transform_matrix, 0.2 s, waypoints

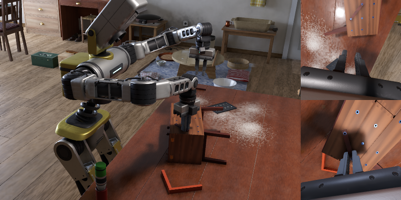R 426 18 162, 1 0 -100, 47 88 0, 9. L 400 309 312, -1 0 -100, -100 0 1, 22. Base. Camera 767 -1263 885, -33 85 -41, 93 38 2
right matrix: -0.885 0.466 0.005 0.426 0.466 0.885 -0.003 0.018 -0.006 0.000 -1.000 0.162; gripper: 0.009
left matrix: 0.001 -1.000 -0.006 0.400 -1.000 -0.001 -0.001 0.309 0.001 0.006 -1.000 0.312; gripper: 0.022
base: 0.000 0.000 0.000

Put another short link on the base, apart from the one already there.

right matrix: -0.885 0.466 0.006 0.426 0.466 0.885 -0.003 0.018 -0.006 0.000 -1.000 0.161; gripper: 0.000
left matrix: 0.001 -1.000 -0.006 0.401 -1.000 -0.001 -0.001 0.309 0.001 0.006 -1.000 0.312
